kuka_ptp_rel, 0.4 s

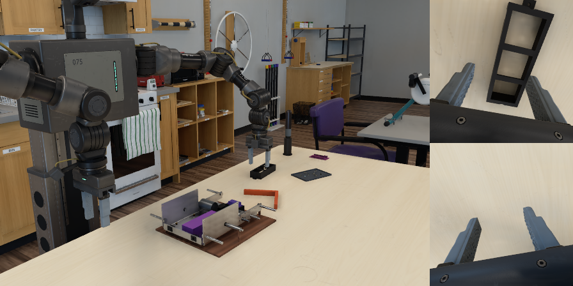R joints 100 37 -119 123 -67 -4 87, 429 -258 172, 0 0 -100, -100 7 0, 58. L joints 87 80 -128 82 -49 5 7, 340 667 52, 0 0 -100, 100 5 0, 70. Torso joints 784. Base. Camera 1217 -822 602, -58 77 -26, 80 60 -2

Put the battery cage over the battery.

R: PTP_REL {A1 0.78, A2 0.15, A3 0.24, A4 0.52, A5 -0.36, A6 0.68, A7 0.38}
L: PTP_REL {A1 -3.16, A2 -3.42, A3 -0.07, A4 -6.09, A5 2.70, A6 3.63, A7 -0.75}
SET_torso({t1 -5.8})
